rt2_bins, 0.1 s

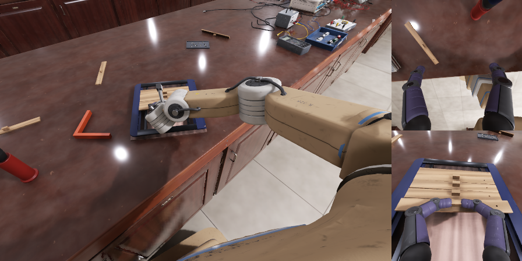R 639 -184 40, 81 -31 -50, -34 -94 4, 13, tips 0 -16 129, 0 14 130. L 413 373 222, 0 0 -100, 18 -98 0, 126, tips 0 75 146, 0 -74 147. Base. Head -28 50. Camera 99 -35 517, 56 -30 -77, -47 -88 0

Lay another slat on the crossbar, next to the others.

0 128 128 127 128 128 128 255 128 128 128 128 128 128 128 128 128 128 128 128 0 128 128 128 128 128 128 128 128 128 128 128
